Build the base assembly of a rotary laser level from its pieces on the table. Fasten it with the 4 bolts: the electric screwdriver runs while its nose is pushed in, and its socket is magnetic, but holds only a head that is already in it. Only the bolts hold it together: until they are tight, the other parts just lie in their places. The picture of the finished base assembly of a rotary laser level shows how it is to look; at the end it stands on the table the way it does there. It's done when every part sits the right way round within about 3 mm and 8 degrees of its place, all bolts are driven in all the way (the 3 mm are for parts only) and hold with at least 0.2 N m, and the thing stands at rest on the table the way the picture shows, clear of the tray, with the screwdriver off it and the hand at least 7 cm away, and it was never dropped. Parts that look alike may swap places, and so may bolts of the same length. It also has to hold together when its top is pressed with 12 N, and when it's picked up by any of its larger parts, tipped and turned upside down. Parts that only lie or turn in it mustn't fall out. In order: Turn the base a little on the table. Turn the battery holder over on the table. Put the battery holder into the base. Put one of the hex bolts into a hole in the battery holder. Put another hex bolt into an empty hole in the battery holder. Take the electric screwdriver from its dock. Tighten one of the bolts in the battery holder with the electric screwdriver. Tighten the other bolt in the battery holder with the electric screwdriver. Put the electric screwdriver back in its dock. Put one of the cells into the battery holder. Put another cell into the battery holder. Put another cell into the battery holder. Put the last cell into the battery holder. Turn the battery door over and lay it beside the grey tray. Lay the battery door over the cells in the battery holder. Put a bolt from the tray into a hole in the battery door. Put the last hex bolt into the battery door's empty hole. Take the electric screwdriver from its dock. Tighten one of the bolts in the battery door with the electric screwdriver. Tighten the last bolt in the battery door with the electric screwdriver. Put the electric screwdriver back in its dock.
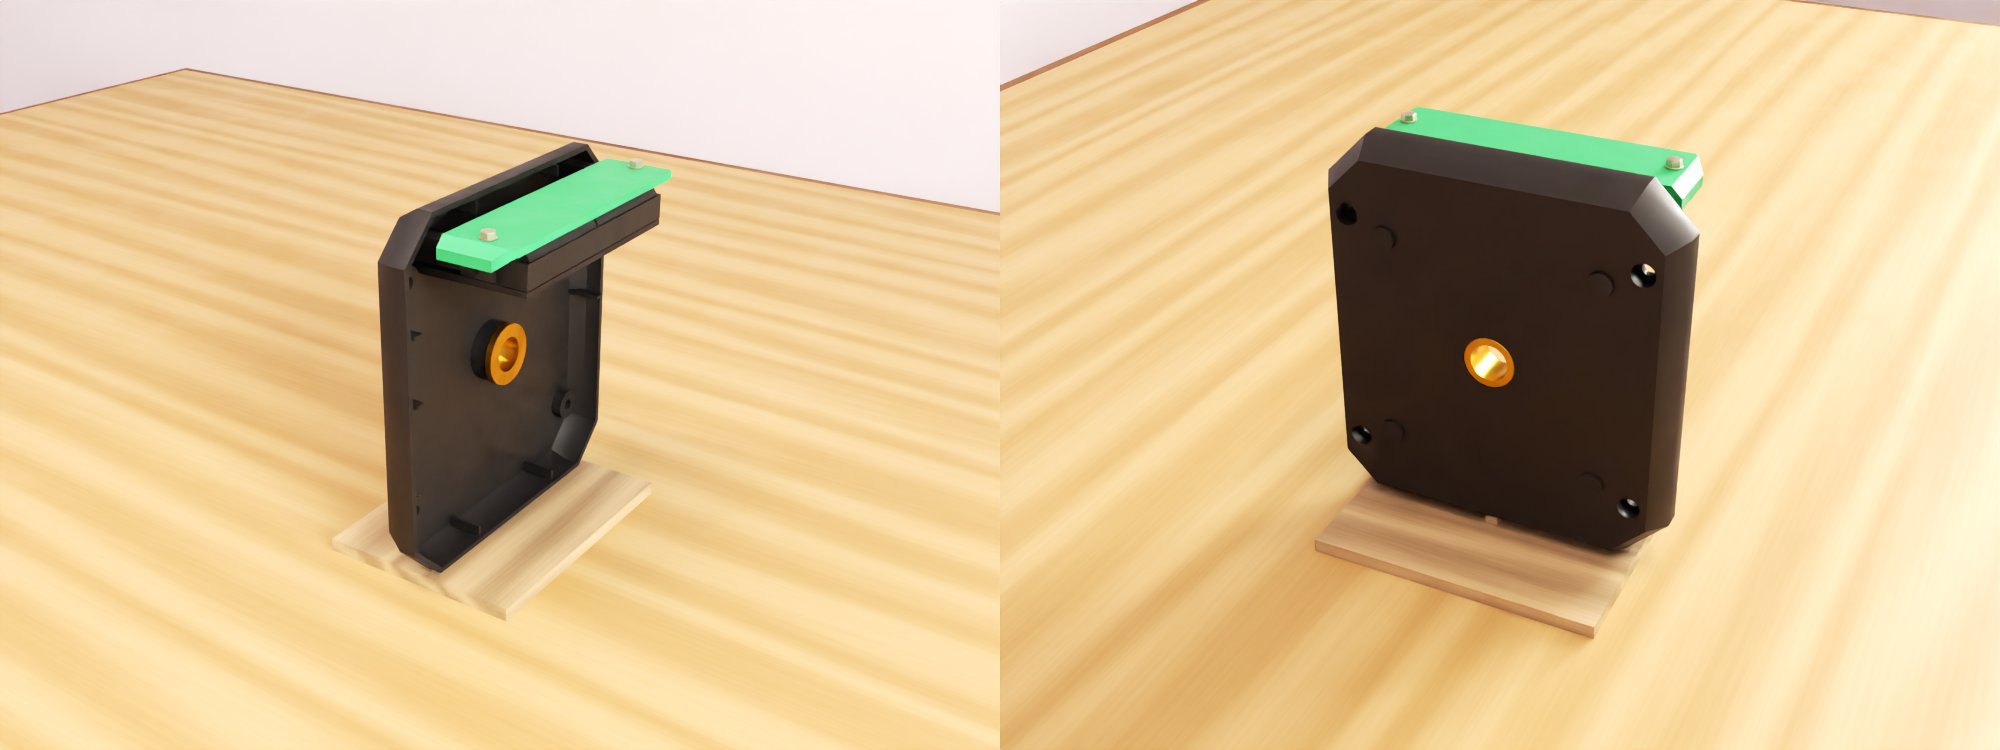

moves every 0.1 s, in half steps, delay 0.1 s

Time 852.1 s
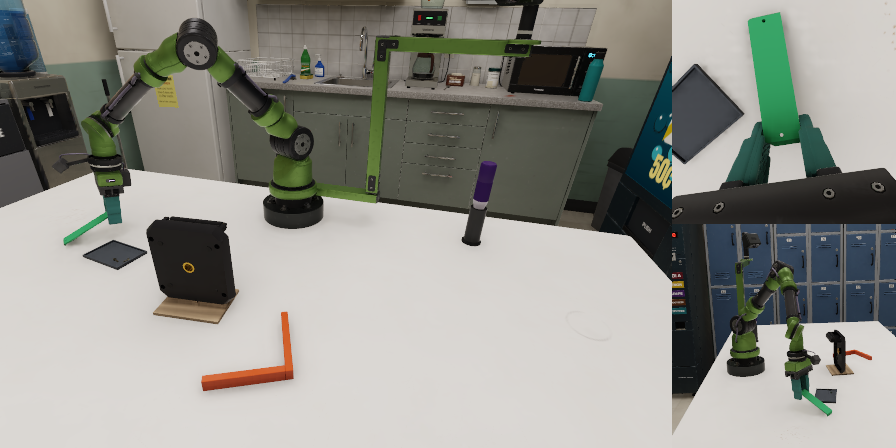C528 R365612459492600495440500580033e433510454

R503534502507500490500
R500516500503500495500
hold
hold
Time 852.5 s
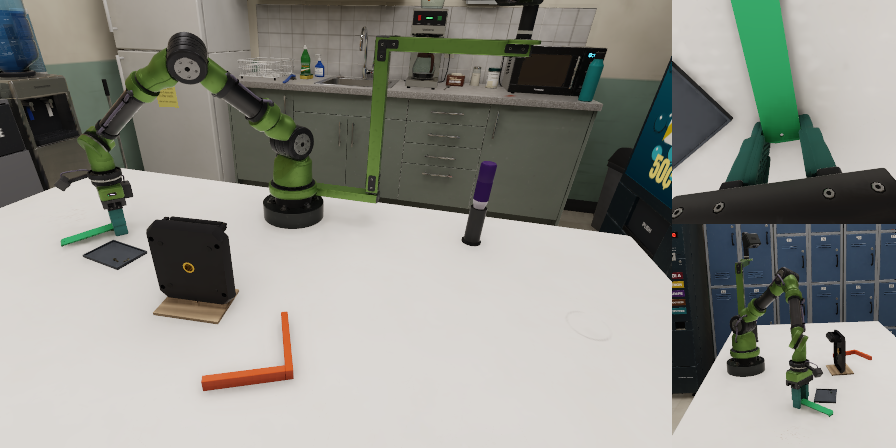C528 R366619459500600500440500580033e428516451

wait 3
R499500502500500500514
R499500502500500500509
R500500500
hold
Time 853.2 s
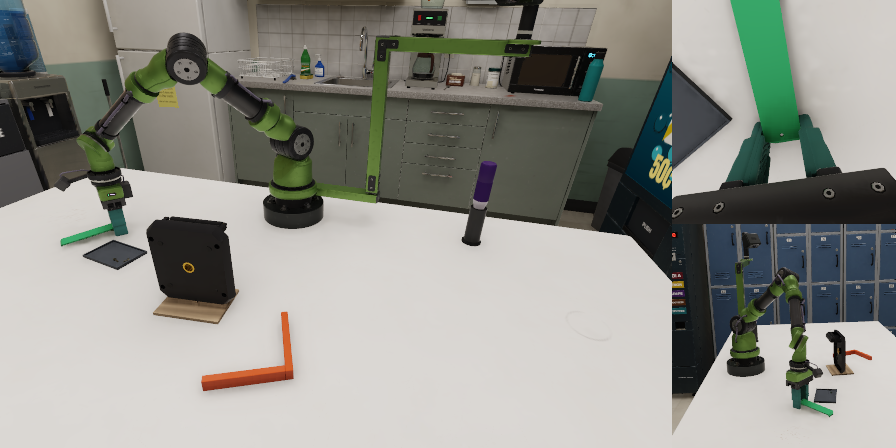C528 R366619459500600500440500580033e428516451

hold
hold
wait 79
R498492499
R497478498
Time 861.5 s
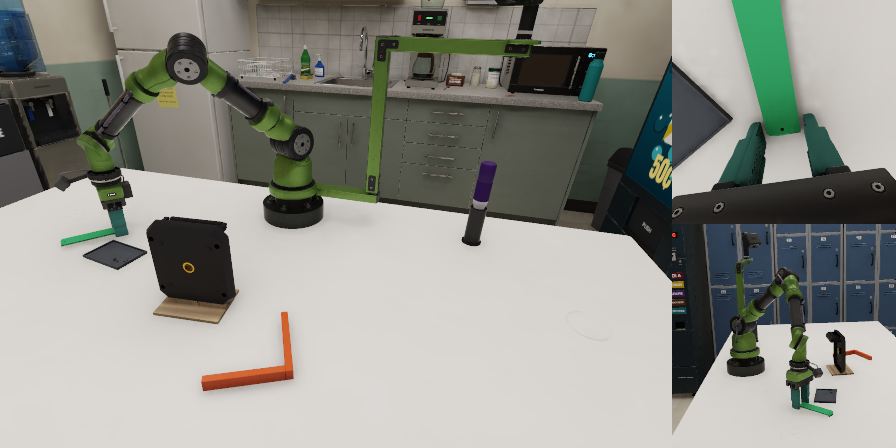C528 R366619459500600500440500580042e428516451

R486470488
R473472479
R463480470
R456488468
